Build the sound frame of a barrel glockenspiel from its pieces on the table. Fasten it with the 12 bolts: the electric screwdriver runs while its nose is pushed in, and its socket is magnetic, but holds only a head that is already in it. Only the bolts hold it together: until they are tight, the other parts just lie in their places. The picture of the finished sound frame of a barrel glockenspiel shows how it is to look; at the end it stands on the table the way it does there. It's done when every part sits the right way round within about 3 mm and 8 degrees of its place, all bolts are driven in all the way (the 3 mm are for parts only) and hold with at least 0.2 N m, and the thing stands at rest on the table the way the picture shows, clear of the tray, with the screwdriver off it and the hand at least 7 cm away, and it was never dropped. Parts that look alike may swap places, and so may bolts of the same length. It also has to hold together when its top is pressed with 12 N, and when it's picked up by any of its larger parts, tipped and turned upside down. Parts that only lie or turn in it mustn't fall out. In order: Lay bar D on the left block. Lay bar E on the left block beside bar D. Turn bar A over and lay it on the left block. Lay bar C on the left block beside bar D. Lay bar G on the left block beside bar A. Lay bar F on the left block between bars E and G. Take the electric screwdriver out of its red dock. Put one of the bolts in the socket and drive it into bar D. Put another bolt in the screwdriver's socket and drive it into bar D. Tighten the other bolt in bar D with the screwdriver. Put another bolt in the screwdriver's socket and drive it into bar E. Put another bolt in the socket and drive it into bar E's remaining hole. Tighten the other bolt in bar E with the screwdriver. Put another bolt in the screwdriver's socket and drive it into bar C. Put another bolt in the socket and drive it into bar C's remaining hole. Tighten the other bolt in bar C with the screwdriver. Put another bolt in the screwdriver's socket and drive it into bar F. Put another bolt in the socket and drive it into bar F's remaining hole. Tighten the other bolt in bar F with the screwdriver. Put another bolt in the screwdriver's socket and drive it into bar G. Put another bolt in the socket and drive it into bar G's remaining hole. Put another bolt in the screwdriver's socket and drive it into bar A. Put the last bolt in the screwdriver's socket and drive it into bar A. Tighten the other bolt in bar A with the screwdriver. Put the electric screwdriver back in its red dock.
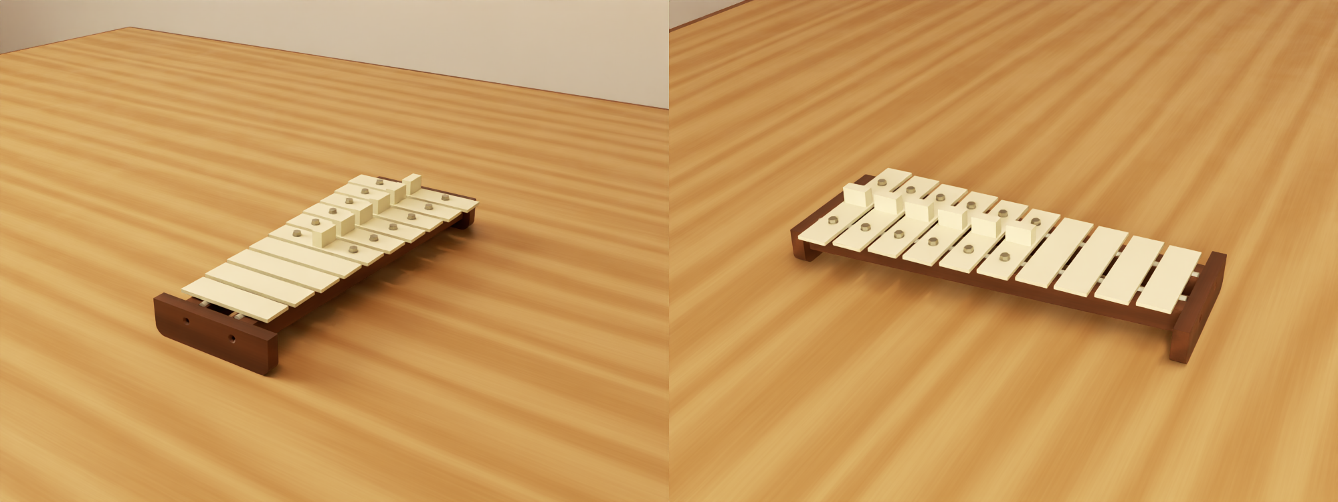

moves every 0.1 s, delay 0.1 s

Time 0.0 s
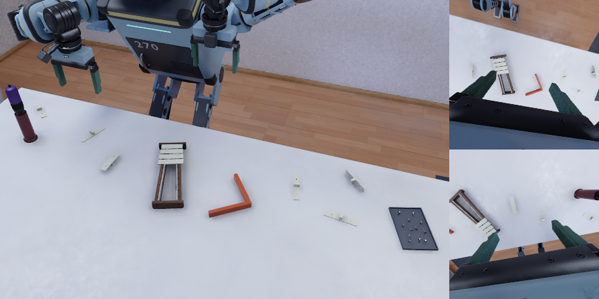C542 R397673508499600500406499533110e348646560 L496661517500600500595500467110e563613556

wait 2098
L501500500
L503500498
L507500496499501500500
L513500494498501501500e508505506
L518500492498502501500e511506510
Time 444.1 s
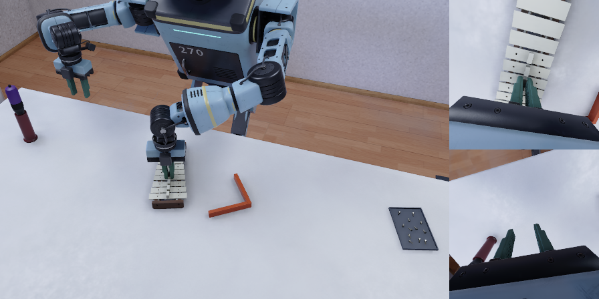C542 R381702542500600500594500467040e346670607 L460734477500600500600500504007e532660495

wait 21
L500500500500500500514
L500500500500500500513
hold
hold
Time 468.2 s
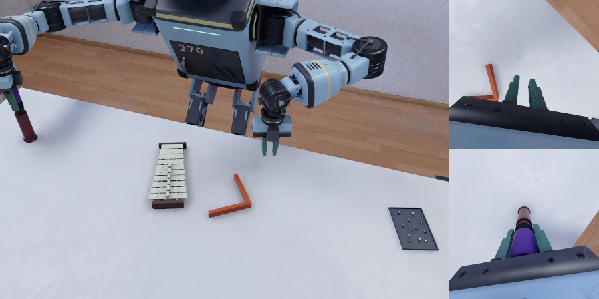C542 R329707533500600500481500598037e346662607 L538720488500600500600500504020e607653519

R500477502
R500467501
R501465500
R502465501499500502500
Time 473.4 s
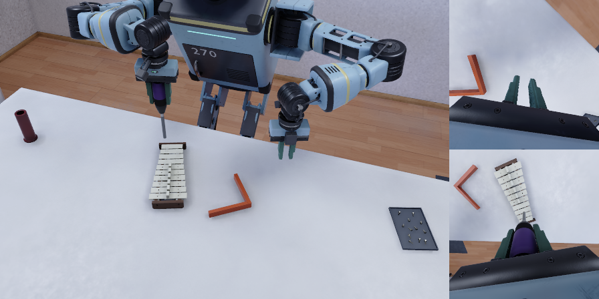C542 R460678496499600501400499507037e402638544 L553720483500600501600500504020e623653513

B500535500
B500534499
B500533499
B500531500
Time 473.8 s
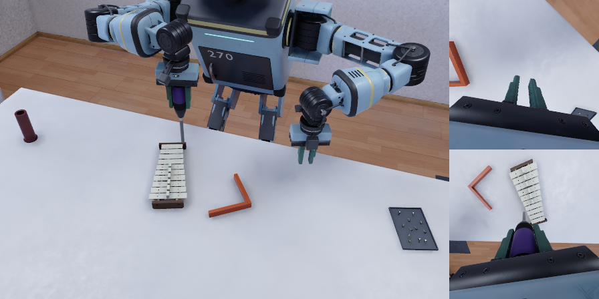C542 R474678491499600501400499507037e416638539 L568720477500600501600500504020e637653508

B500528500
B500523500
B500518500
B500513500
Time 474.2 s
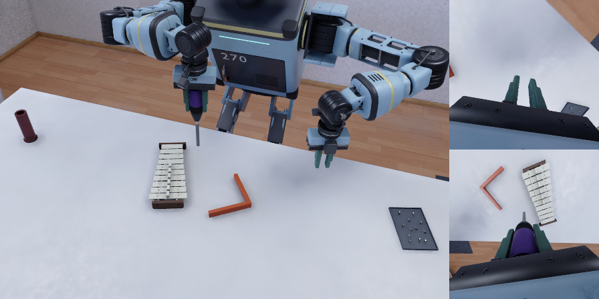C542 R485678488499600501400499507037e426638535 L578720474500600501600500504020e647653505

B500508500
hold
hold
hold
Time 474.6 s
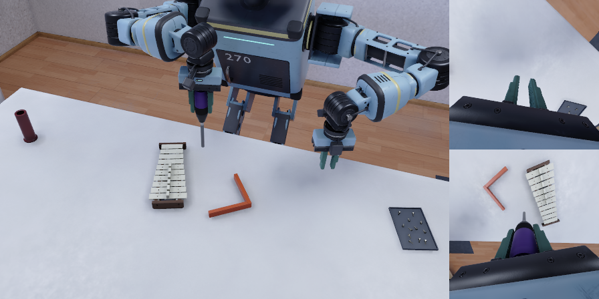C542 R486678487499600501400499507037e428638535 L580720473500600501600500504020e649653504

hold
hold
hold
hold
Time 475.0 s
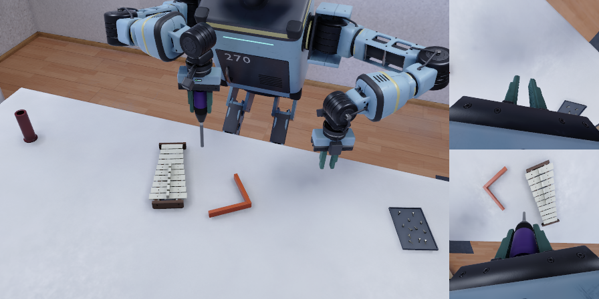C542 R486678487499600501400499507037e428638535 L580720473500600501600500504020e649653504

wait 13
L500500500500500500489
L503500498500498500500
L507500496500495500500
L515500491500489500500
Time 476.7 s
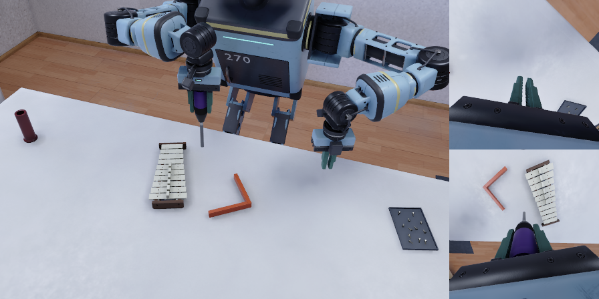C542 R486678487499600501400499507037e428638535 L580720473500600501600500506008e650653505

L524499485500483500500
L532499480500478500500
L538499475500474500500
L541499473500471500500
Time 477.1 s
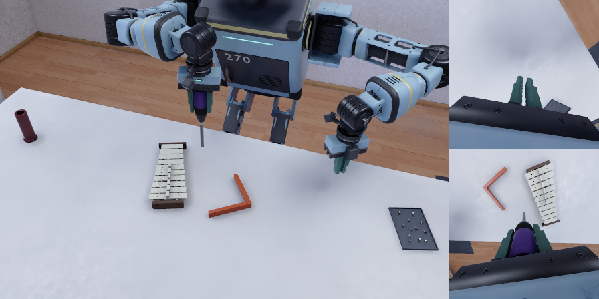C542 R486678487499600501400499507037e428638535 L592720466500600501594500533008e655655510

L542499473500470500500
L542499473500470499500
L542499473500470499500
L542499473499471499500e502497502
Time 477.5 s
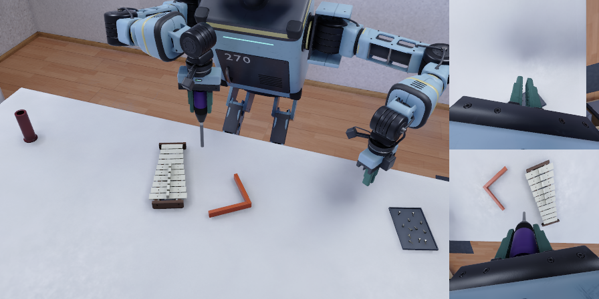C542 R486678487499600501400499507037e428638535 L611719454499600501569499572008e658656514

L542499473499471499500
L540499474499471500500
L539500475500472500500
L534499478500476500500
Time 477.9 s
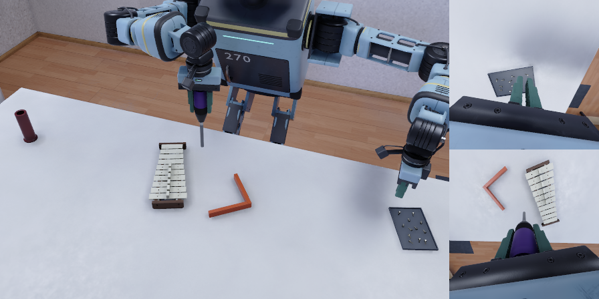C542 R486678487499600501400499507037e428638535 L630719442499600501531500595008e657656513

L529500482500481499500
L521500487499486499500
L513500491499490499500
L507500495500495500500
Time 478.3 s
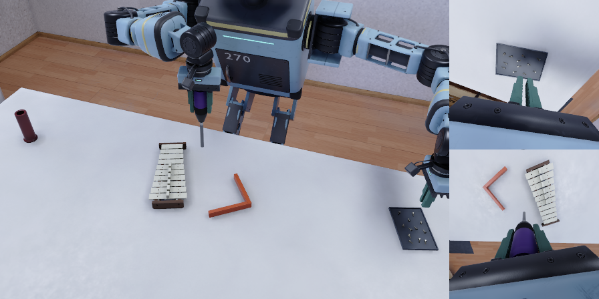C542 R486678487499600501400499507037e428638535 L641719435499600501504499600008e655656510

hold
hold
hold
hold
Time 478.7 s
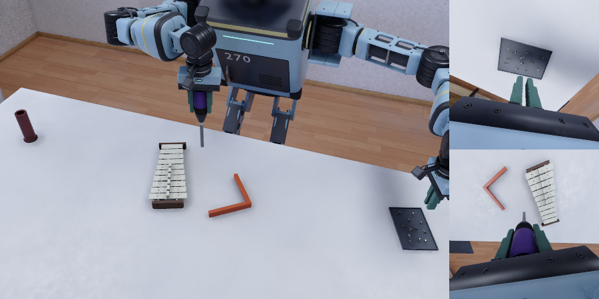C542 R486678487499600501400499507037e428638535 L642719434499600501501499600008e655656510

hold
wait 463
L501500500500502500500
L501501500500506500500
L500502500500513500500
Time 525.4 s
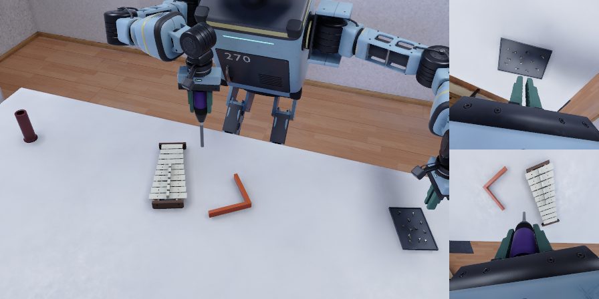C542 R486678487499600501400499507037e428638535 L642719434499600501506499600008e655656510

L500503499500522500500e499497499
L500504499499529500500
L501505499499535500500
L501507500500540500500
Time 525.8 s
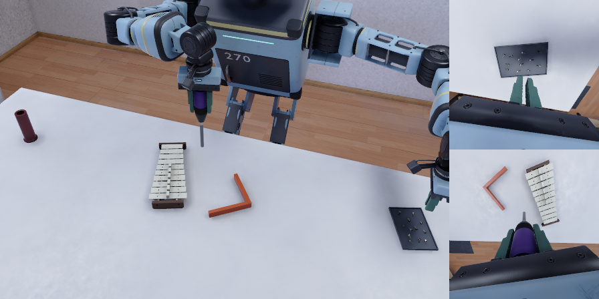C542 R486678487499600501400499507037e428638535 L642721434499600500546500589008e654656510

L501506499500541500500
L501506499500541500500
L501506500500541500500
L500506499500541500500e499499498
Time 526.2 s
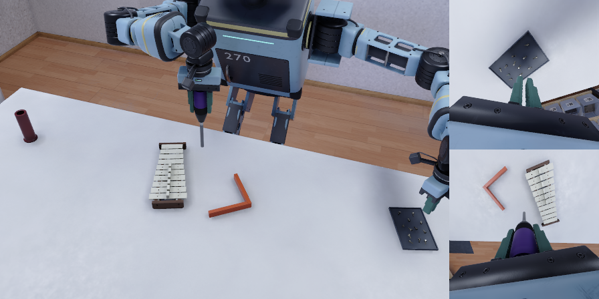C542 R486678487499600501400499507037e428638535 L643723434499600501590500544008e654657509

L501506499500541499500
L500505499500541500500
L500506500500541500500
L501507500500541500500
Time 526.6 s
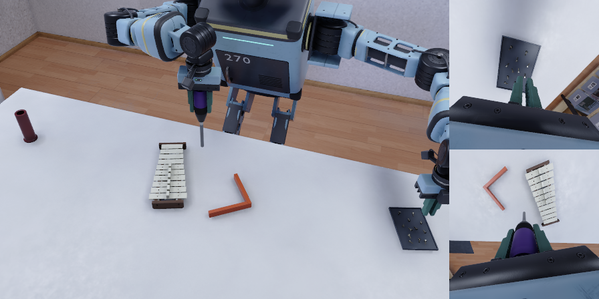C542 R486678487499600501400499507037e428638535 L643726433500600501599500483008e653658508

L501506499500541500500e499499498
L500506499500541500500
L500505499500541500500
L501506499500541500500
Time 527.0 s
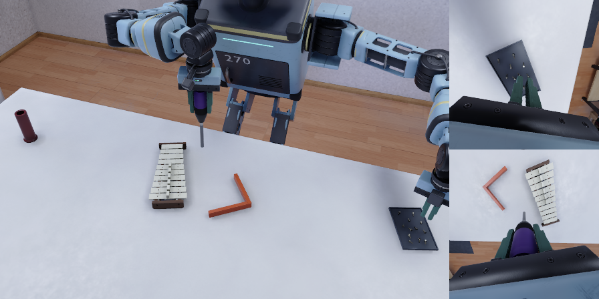C542 R486678487499600501400499507037e428639535 L643729433500600501570500428008e653658508

L501506499500541500500
L501506500500541500500
L501506500500541500500e499500499
L501506499500541500500
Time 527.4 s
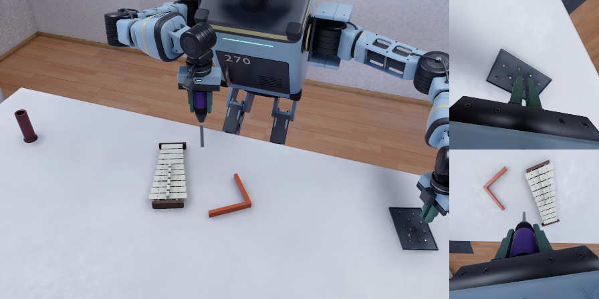C542 R486678487499600501400499507037e428639535 L644732433500600500514500401008e653659507

L500506499500541500500
L500507500500541500500
L500506499499542500500
L501506499499541500500e498500499
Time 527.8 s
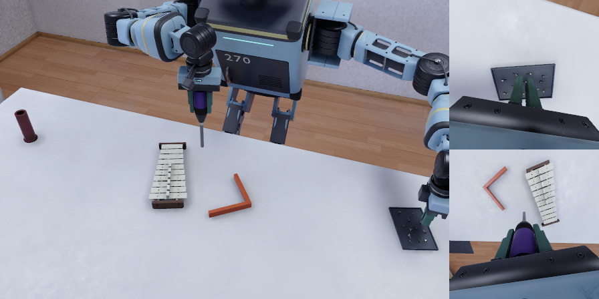C542 R486678487499600501400499507037e428638535 L643735432500600500453500412008e652661507

Re500499500 L501506499500541500500
L500507499500540500500e498501497
L500507500500538500500
L500502498500534500500
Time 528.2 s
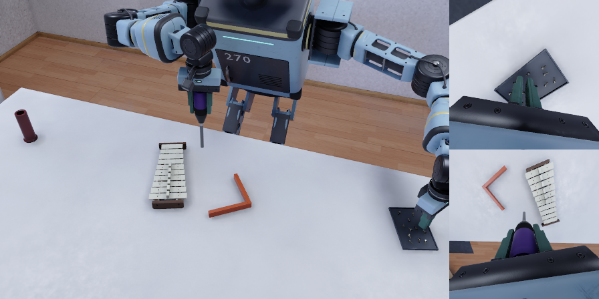C542 R486678487499600501400499507037e428638535 L644737431500600499411499455008e651661506

L501505501500527500500
L501503500500520500500
L501502500500513500500
L500501500500507500500
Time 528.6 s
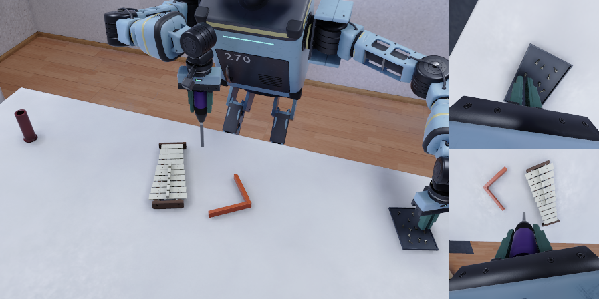C542 R486678487499600501400499507037e428638535 L644739432500600500401500486008e651662505

L500500500500503500500
hold
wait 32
L500501501
L501504501500501500500
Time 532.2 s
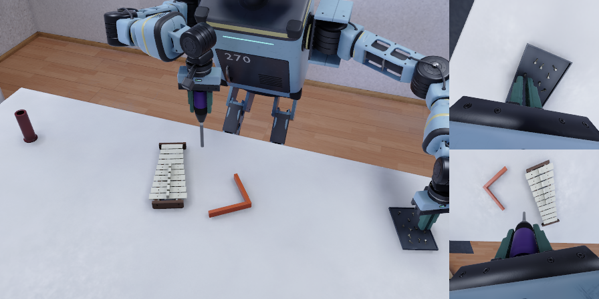C542 R486678487499600501400499507037e428638535 L644739432500600500401500488008e651662506

L501507500500502500500
L500507500
L499505500
hold
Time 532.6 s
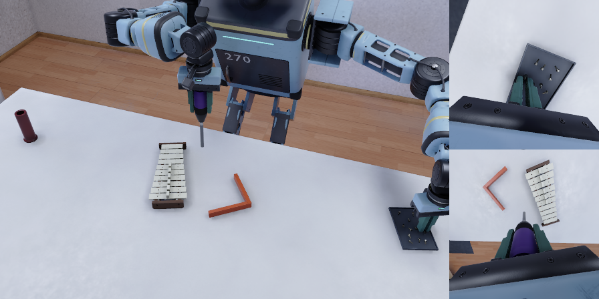C542 R486678487499600501400499507037e428638535 L644742432500600500400500490008e650663505

L500501500
L500501500500500500492
hold
hold
hold
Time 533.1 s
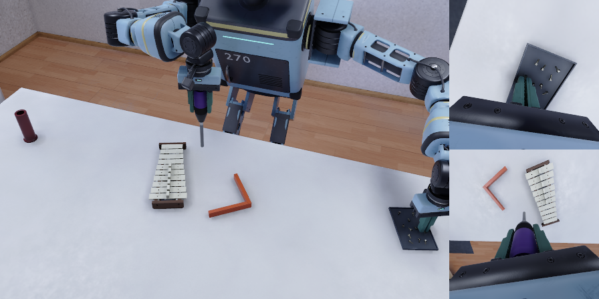C542 R486678487499600501400499507037e428638535 L644742432500600500400500490002e650663505

hold
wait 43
L500497500
L500493500
L498485501500498501500
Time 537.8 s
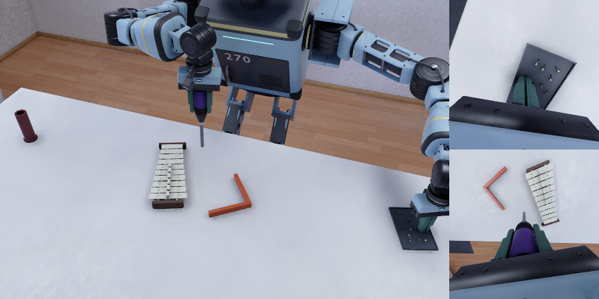C542 R486678487499600501400499507037e428638535 L644741432500600500400500490002e651663505

L495477502500496501500
L484478506502487504500e504490504
L468486512505476508500
L458493516507468509500
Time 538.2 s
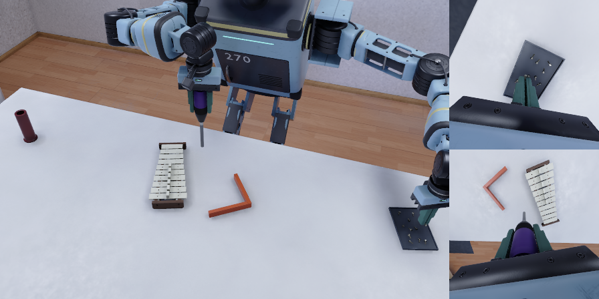C542 R486678487499600501400499507037e428638535 L638732434495600501403495475002e653659507

L454497518509464510500
L452497518510463510500
L450497518512463509500
L451497518514463509500e498498498
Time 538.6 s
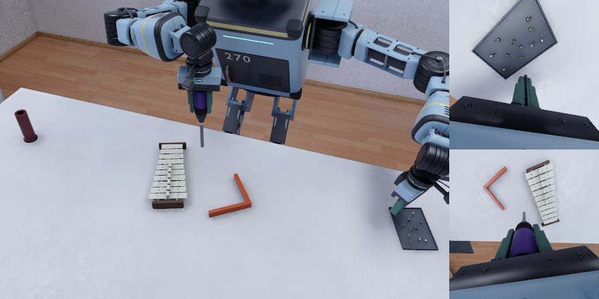C542 R486678487499600501400499507037e428638535 L618731441478597507431490428002e653660508

L451498518516463509500
L450498518517464508500
L450499518519465507500
L452497517520466506500e495500494
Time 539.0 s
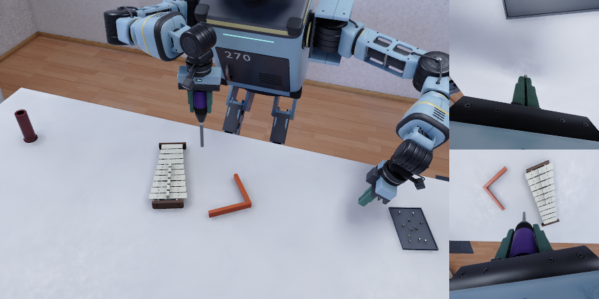C542 R486678487499600501400499507037e428638535 L596730449461591513480506402002e652660507

L452498518522467506500
L452497518524468506500
L452496518525468505500
L452497518526470504500e491501490
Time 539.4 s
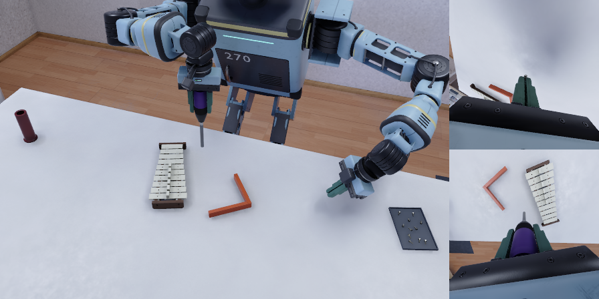C542 R486678487499600501400499507037e428638535 L574729456445581520527539412002e649661504

Re500501500 L452497518528471504500
L452496518529472503500
L452496518529474503500
L453499519531476503500
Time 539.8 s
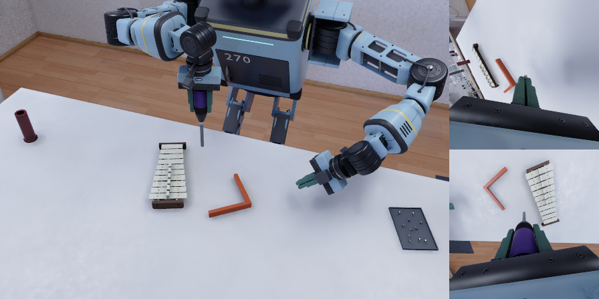C542 R486678487499600501400499507037e428638535 L553727464431568524554571455002e643662498

L452496518533476502500
L452495518534477501500e484520491
L453495518534479501500e485530494
L454495517534481501500e483533495
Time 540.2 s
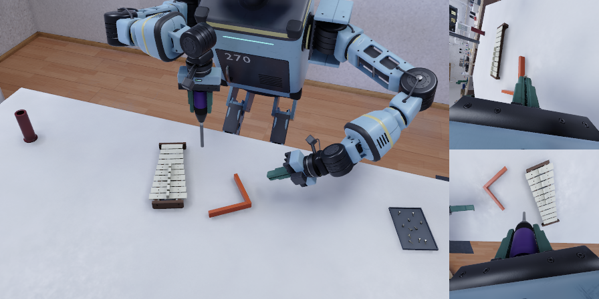C542 R486678487499600501400499507037e428638535 L531726472420552528558580515002e635670493

L453495516536483501500e480535496
L459495514532486501500e481532498
L469497512525490501500e485527501
L476497510520493500500e487523502
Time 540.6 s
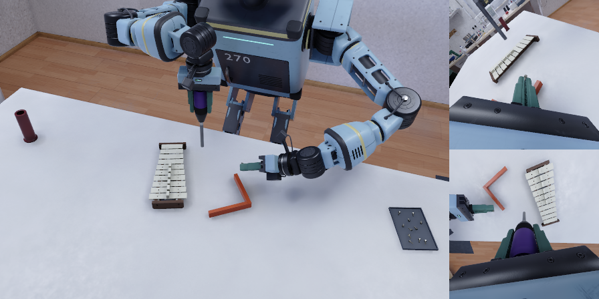C542 R486678487499600501400499507037e428638535 L512723478412536531547561564002e627684492

L477498509519494500500e487522503
L477499508518494500500e486521503
L479498507517495500500e486519502
L480498507517495500500e486518502
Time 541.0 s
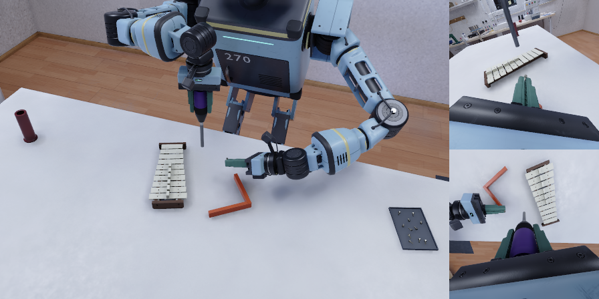C542 R486678487499600501400499507037e428638535 L502723482409527532541540582002e621693493

L480498508517495500500e486517503
L478497508518496500500
L476498509521496500500e480519504
L479499508518497500500e483519506
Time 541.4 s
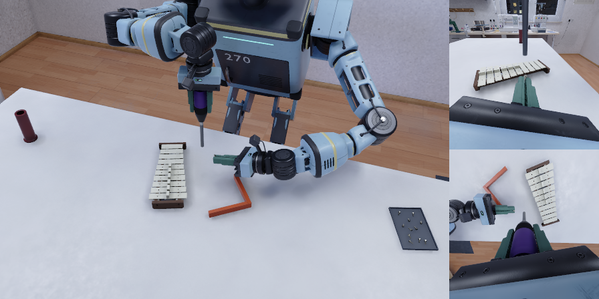C542 R486678487499600501400499507037e428638535 L492721485407517532535515593002e614700494

L485498506512498500500
L493498502506499500500e494507503
L498500501
hold
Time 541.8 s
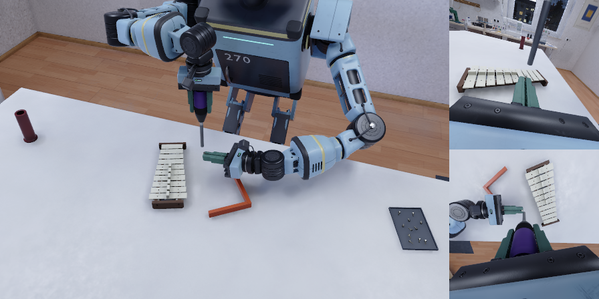C542 R486678487499600501400499507037e428638535 L487721487406512532532500595002e610704496

L500499500500500500500
hold
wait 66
R500500500
R502503499
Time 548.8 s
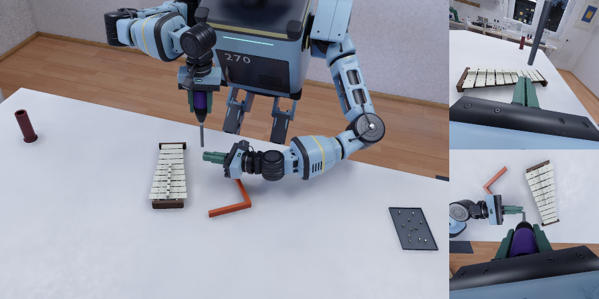C542 R486678487499600501400499507037e428639535 L487721487406512532532500595002e610704496

R503507499
R503510499
R503511499
R502508499
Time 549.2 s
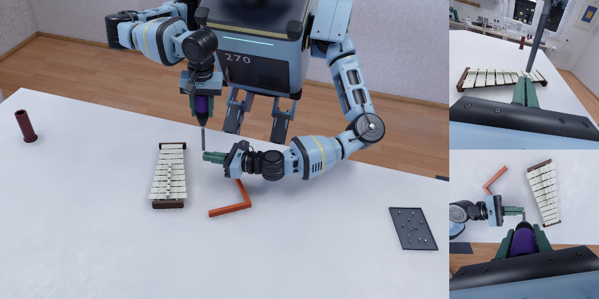C542 R487683487499600501400499507037e428641534 L487721487406512532532500595002e610704496

R500505500
R500504500
R500505500
R500506500
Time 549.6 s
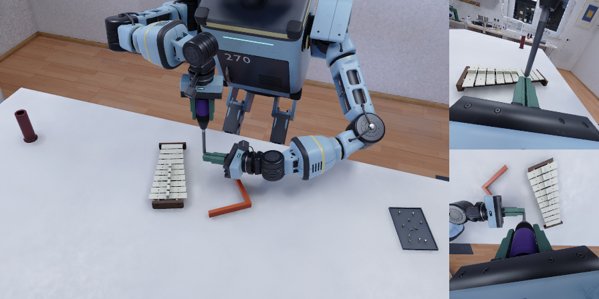C542 R488685486499600501400499507037e428642534 L487722487406513532532499595001e610704495

R500507500
hold
R500503501501500500500
R500499501
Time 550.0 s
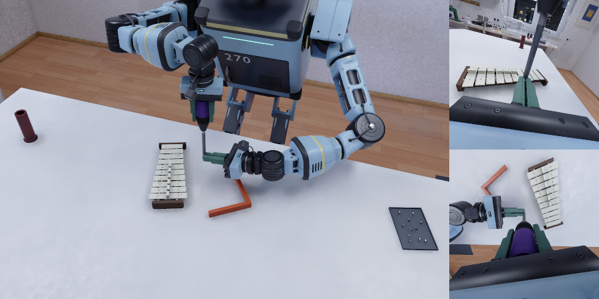C542 R487686486499600501400499507037e428642533 L487722487406513532533500595002e610704495

R500496501
hold
hold
hold
hold
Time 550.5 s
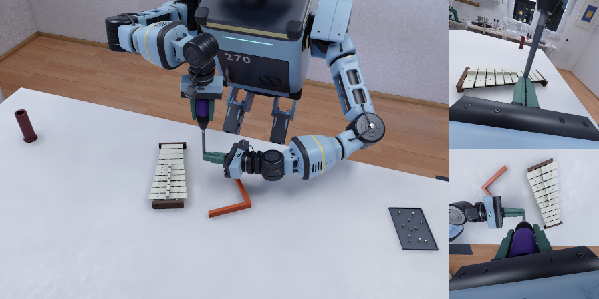C542 R487685486499600501400499507037e428642534 L487721487406512532533500595001e610704495

hold
R500499501
hold
hold
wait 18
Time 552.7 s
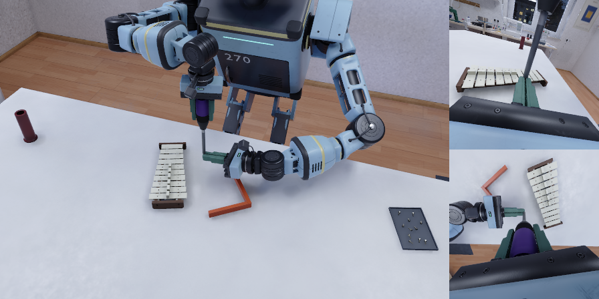C542 R487685486499600501400499507037e428642534 L487721487406512532533500595001e610704496

hold
hold
hold
hold
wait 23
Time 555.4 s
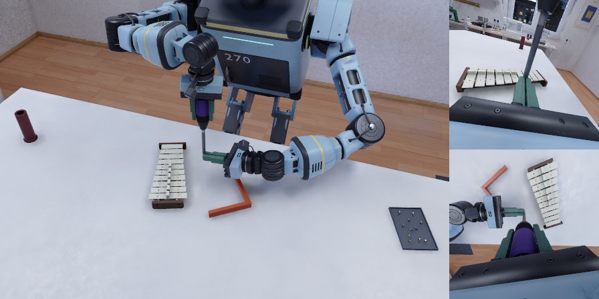C542 R487685486499600501400499507037e428642534 L487721487406512532533500595001e610704496

hold
hold
hold
hold
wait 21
